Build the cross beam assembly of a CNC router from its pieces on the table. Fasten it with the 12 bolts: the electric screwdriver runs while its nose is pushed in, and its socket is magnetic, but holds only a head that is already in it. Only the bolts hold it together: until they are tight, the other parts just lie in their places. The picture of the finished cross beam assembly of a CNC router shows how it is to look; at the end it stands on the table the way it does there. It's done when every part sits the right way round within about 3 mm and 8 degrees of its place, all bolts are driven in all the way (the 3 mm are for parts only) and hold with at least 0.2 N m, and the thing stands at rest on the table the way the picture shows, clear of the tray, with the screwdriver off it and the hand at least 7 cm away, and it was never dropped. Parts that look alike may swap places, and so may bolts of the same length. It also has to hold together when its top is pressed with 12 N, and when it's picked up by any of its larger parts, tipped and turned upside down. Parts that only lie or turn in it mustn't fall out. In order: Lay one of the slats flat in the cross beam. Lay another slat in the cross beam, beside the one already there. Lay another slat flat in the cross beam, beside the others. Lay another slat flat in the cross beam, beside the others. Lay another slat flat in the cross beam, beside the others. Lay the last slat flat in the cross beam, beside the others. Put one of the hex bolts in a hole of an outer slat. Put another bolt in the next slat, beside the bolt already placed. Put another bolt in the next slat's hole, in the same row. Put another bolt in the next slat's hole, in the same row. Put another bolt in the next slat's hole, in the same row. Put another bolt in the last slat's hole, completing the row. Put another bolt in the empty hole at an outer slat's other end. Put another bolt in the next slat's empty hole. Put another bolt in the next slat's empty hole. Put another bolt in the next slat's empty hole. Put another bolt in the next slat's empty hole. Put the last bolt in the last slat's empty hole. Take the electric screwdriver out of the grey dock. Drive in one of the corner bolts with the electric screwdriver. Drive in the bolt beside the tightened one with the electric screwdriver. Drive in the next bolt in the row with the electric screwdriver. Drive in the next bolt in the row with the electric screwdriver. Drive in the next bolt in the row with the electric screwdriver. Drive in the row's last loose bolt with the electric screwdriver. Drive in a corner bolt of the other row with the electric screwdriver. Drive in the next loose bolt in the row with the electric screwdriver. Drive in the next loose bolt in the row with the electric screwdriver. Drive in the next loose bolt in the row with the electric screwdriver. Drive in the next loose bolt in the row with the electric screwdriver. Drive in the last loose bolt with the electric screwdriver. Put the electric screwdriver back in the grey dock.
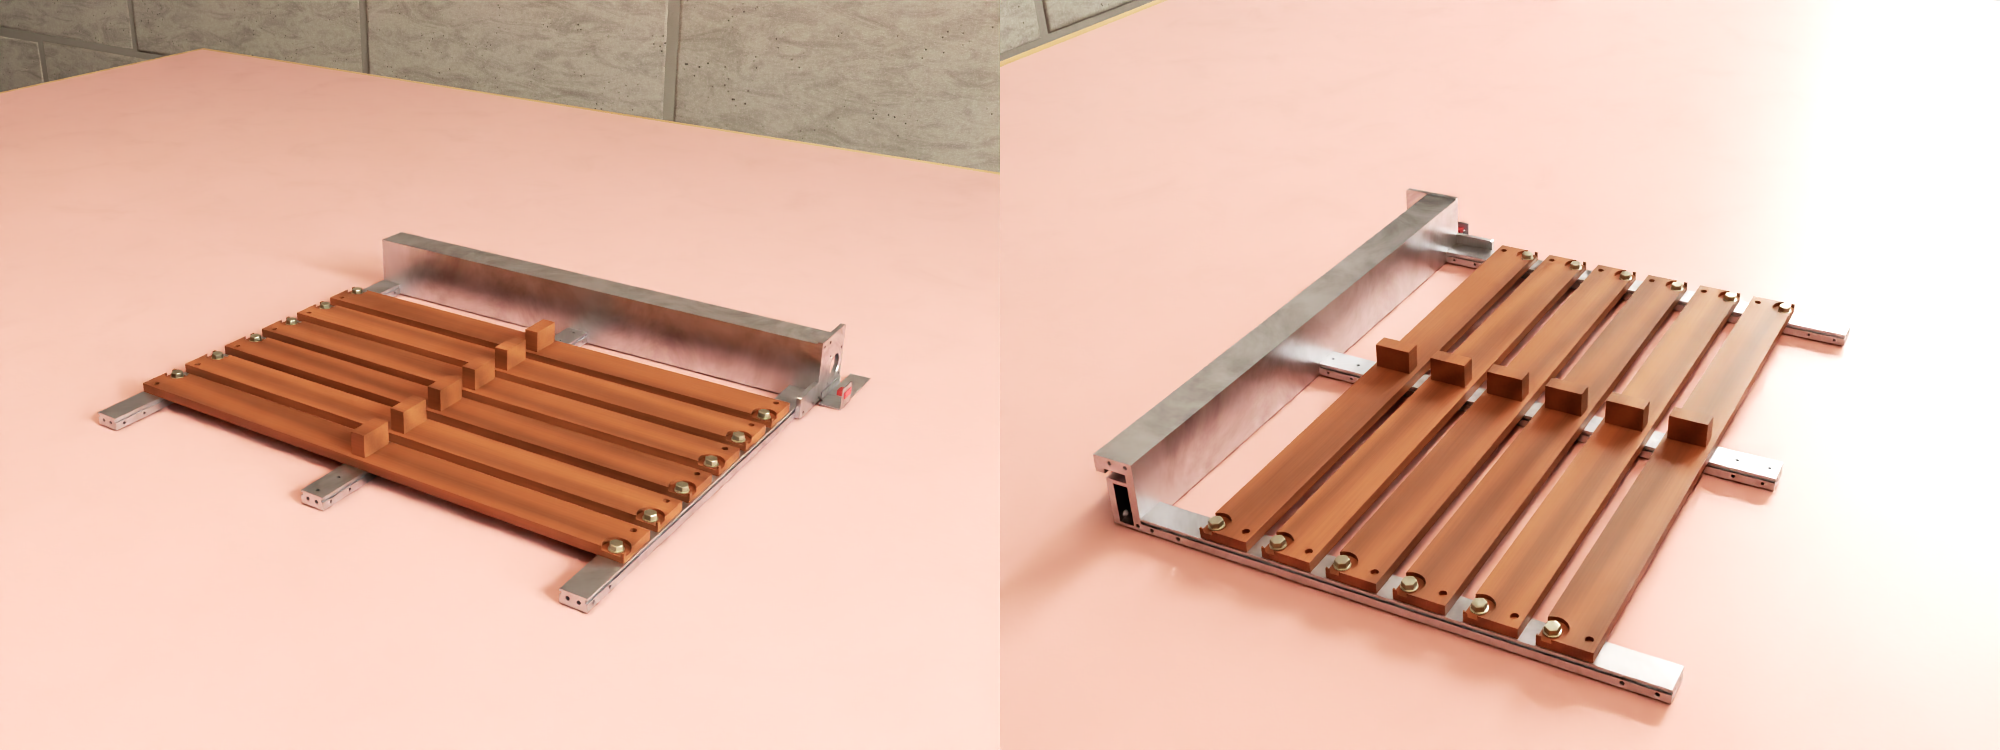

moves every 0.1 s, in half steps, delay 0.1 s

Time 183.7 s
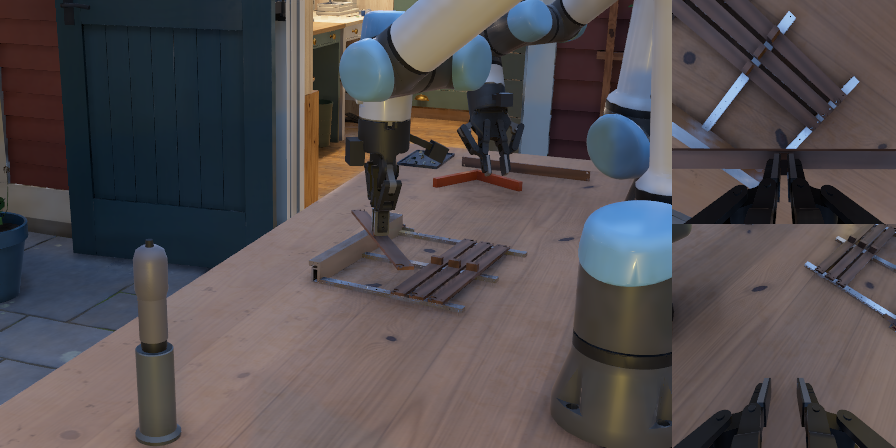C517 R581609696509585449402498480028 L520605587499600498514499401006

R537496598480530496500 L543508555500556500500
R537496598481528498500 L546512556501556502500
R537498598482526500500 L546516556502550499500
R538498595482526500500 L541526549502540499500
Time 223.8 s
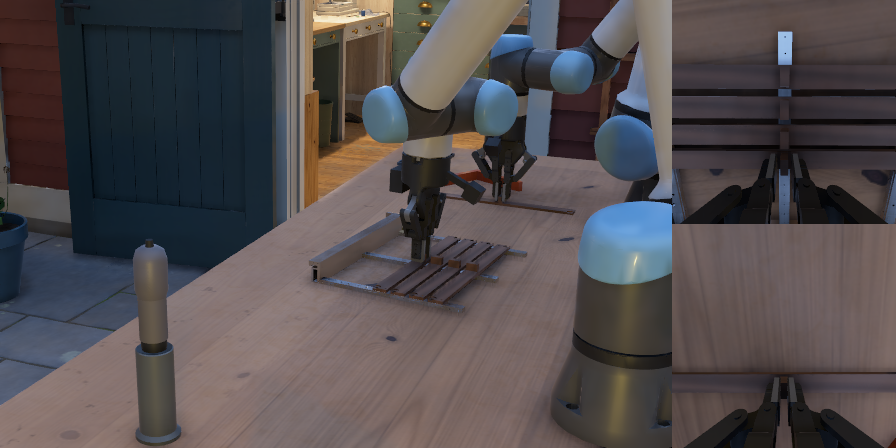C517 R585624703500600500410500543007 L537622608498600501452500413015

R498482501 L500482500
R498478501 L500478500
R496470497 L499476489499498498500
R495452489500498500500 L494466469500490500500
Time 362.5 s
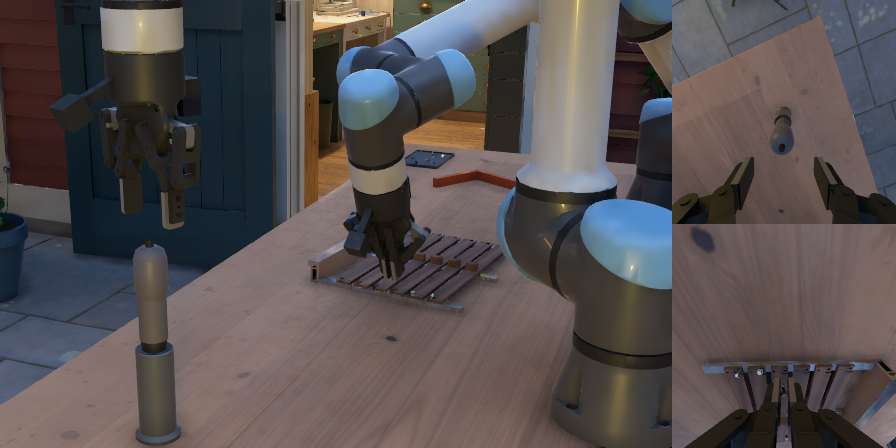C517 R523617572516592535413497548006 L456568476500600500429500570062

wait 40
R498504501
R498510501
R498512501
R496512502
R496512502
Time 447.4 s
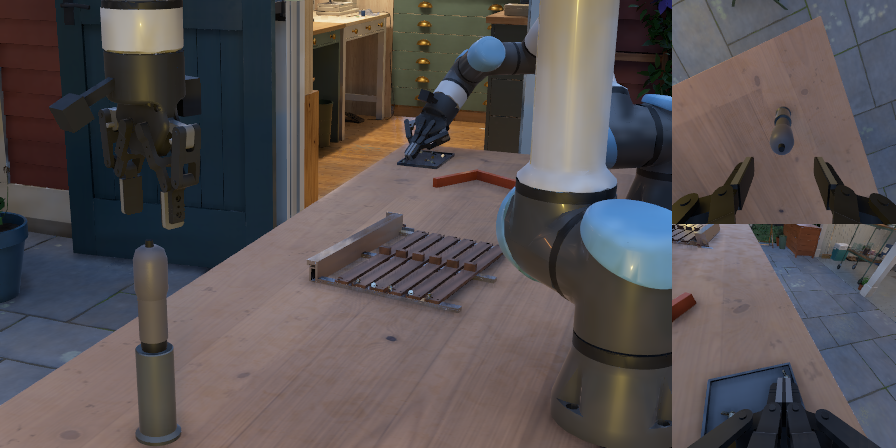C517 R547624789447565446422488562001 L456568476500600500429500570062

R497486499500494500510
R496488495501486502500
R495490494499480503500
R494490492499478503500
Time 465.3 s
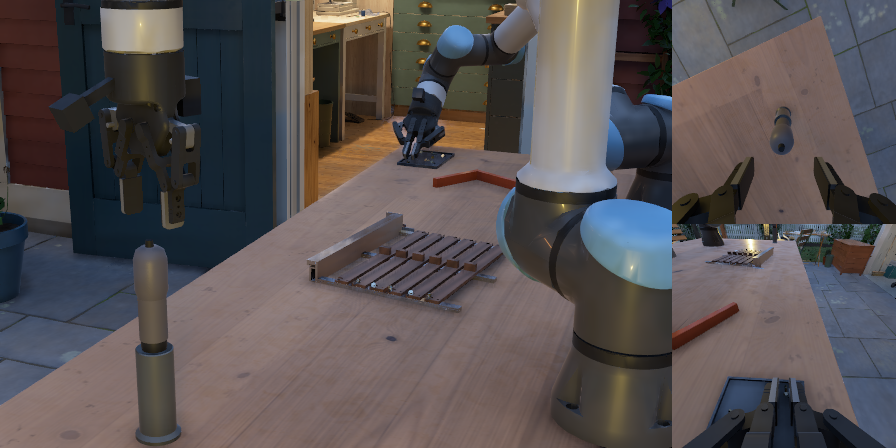C517 R547623786472558424406499534010 L456568476500600500429500570062

R497506499
R497506499
R498506501
R498504501
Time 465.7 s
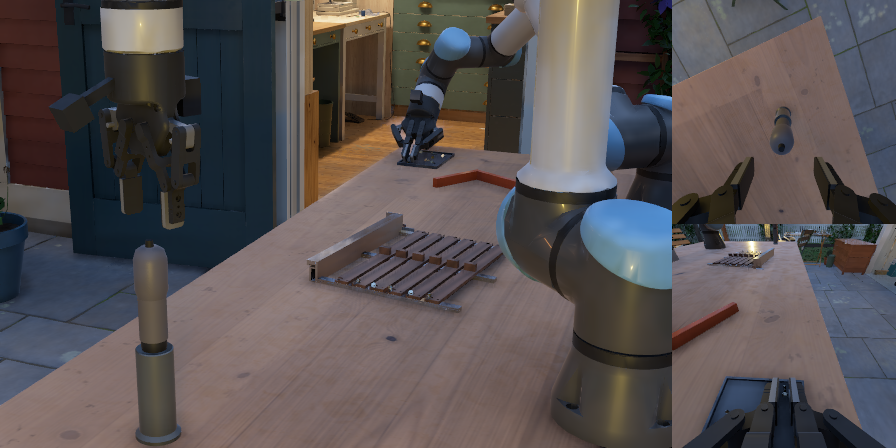C517 R546624785473558423406500534010 L456568476500600500429500570062

R498504501
R500504500
R500500500
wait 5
R500500500500500500495
R500500500500500500495
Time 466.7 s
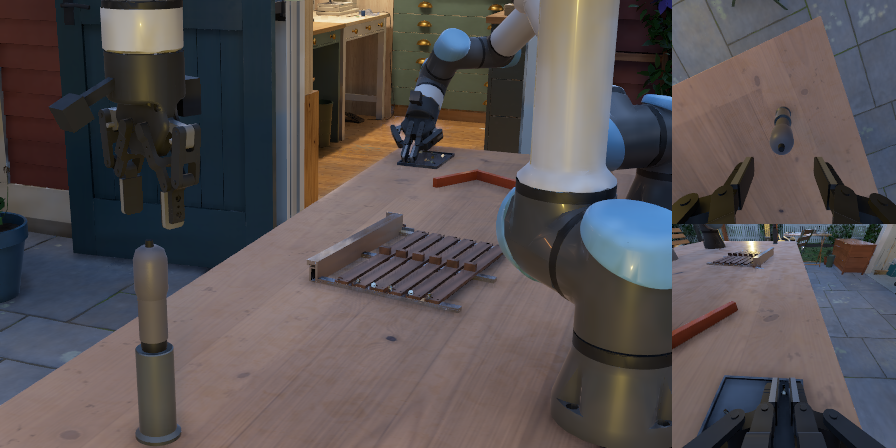C517 R546624785472558423406500534011 L456568476500600500429500570062

R500500500498500501492
hold
R500500500500500500500
hold
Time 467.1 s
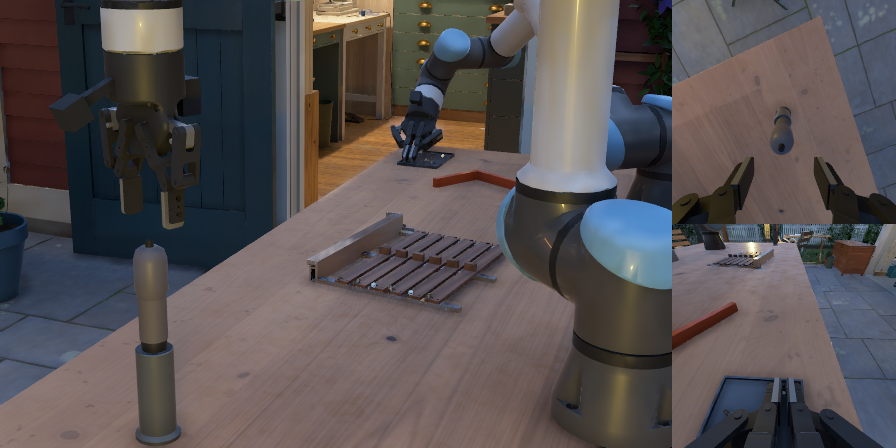C517 R546624785472557423406500534006 L456568476500600500429500570062

hold
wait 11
R502496499
R502488499
R501480502
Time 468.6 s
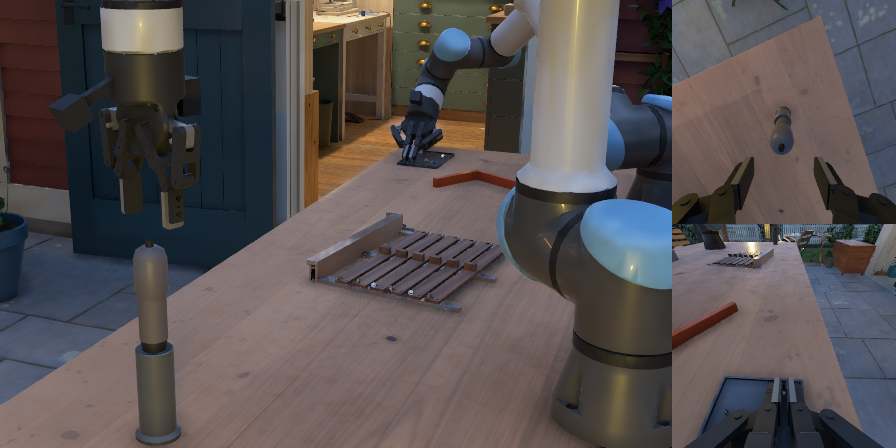C517 R546624785472557423406500534006 L456568476500600500429500570062

R498476501
R495468489
R494456472502500499500
R489456448507500497500
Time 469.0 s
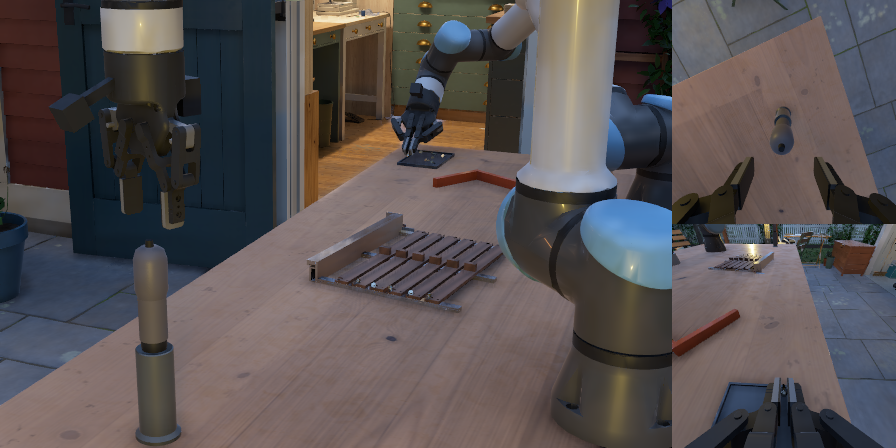C517 R546619785472557423406500534006 L456568476500600500429500570062

R485468421512500497500
R481484403514502496500
R479490399514502496500 L500500500
R477496400515502495500
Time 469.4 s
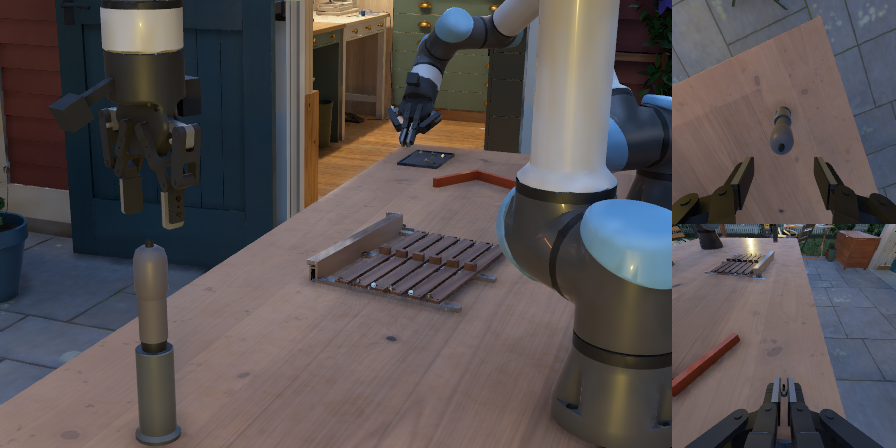C517 R542612769473563427406500534006 L456568476500600500429500570062

R476500398517502494500
R476500398519504493500
R476496397519504493500
R477496400519504493500
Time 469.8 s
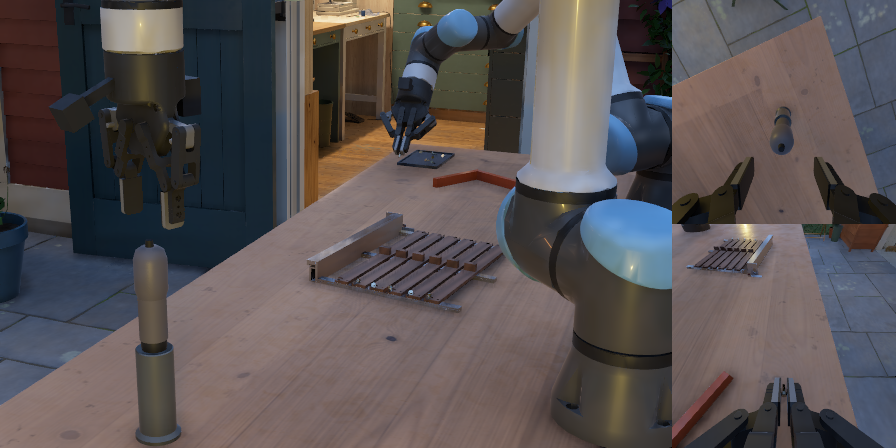C517 R537612747475572435407500536006 L456568476500600500429500570062

R479502399519502493500
R478504397521502492500
R476502397523504492500
R476498397523504492500
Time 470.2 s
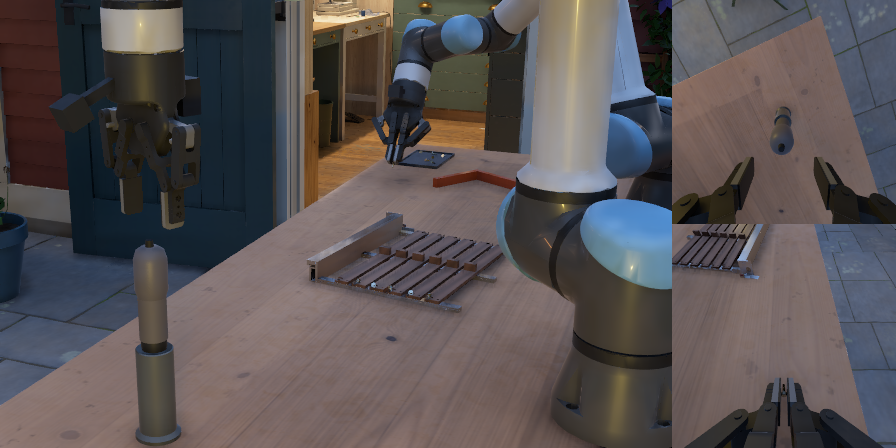C517 R532612724479582447407500537006 L456568476500600500429500570062

R477496400523504492500
R477496400523504492500
R479498399523504492500
R480500397523504492500
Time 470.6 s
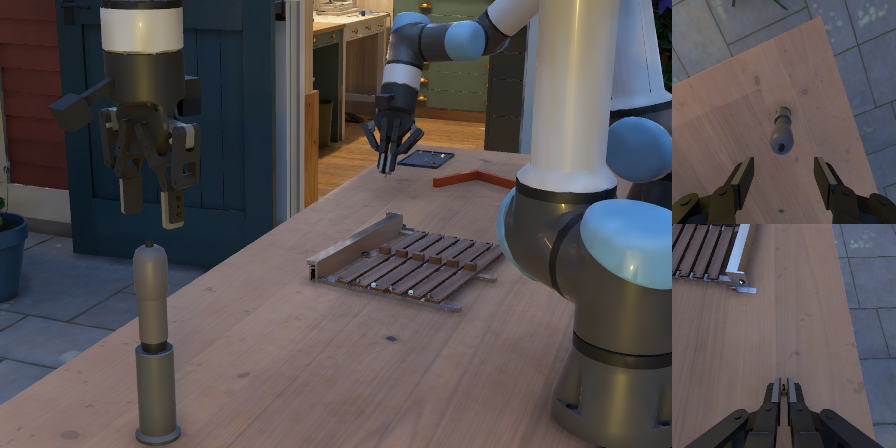C517 R527611702484591462408500540006 L456568476500600500429501570062

R478498397523502492500
R479496399522502490500
R480498401522504490500
R479498399522504490500
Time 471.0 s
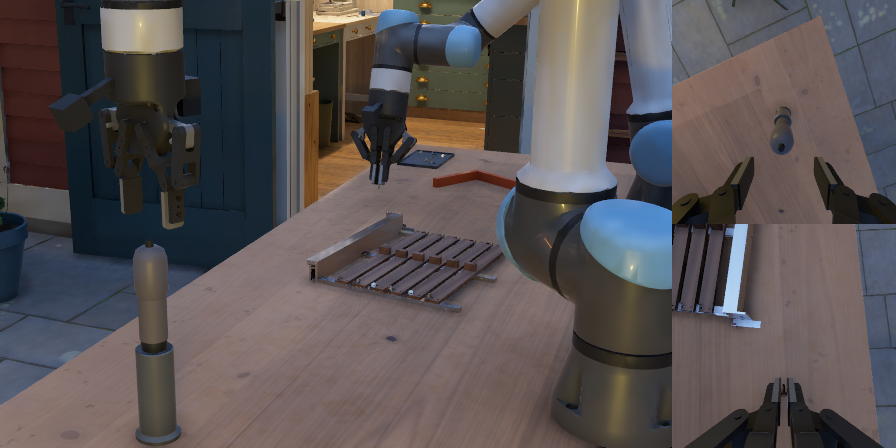C517 R523611680491597479409500542006 L456568476500600500429501570062

R481498398520504491500
R478498397520502491500
R478500397522502490500
R478500397520502491500
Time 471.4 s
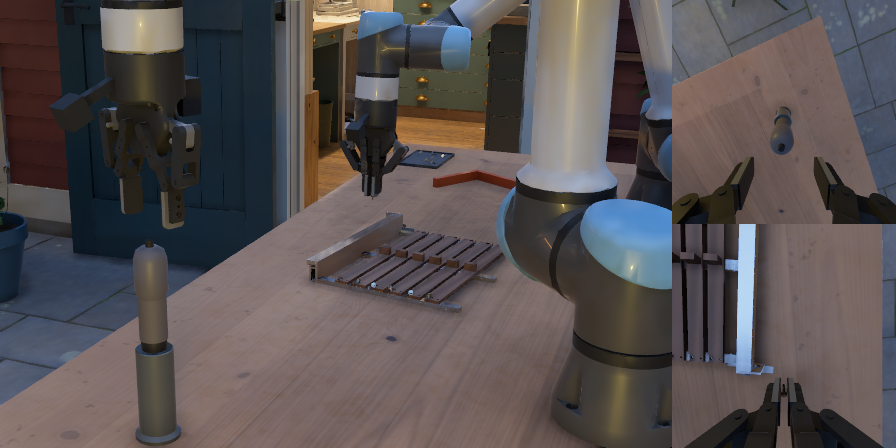C517 R518611658498600495410501545006 L456568476500600500429501570062

R479498395518504491500
R477498396518504491500
R476500398518502491500
R476500398517502490500
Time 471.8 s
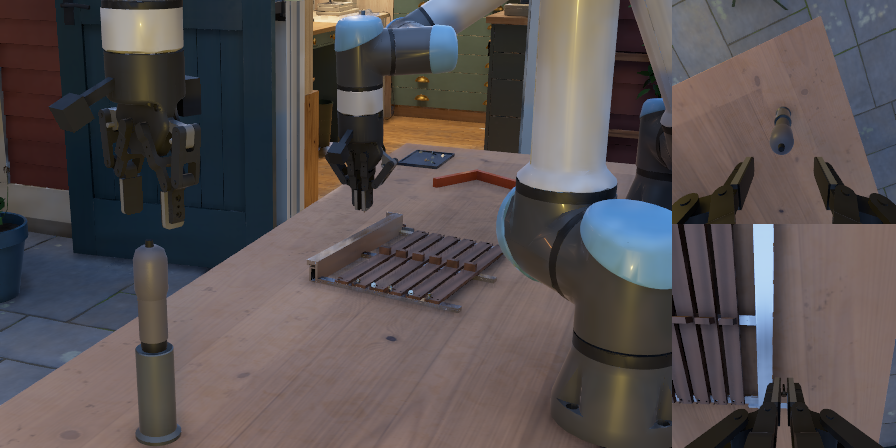C517 R513611635505599510412500547006 L456568476500600500429501570062

R476500398515502491500
R476500398515502491500
R477500400514502491500
R477502400512502492500
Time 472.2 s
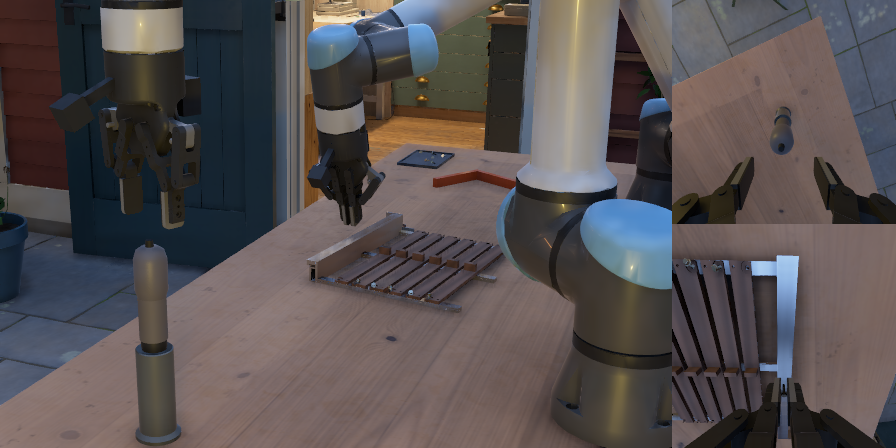C517 R508611610514596524413501549006 L456568476500600500429501570062

R479504404510502493500
R482510411511502495500
R485514425509502496500
R490520445
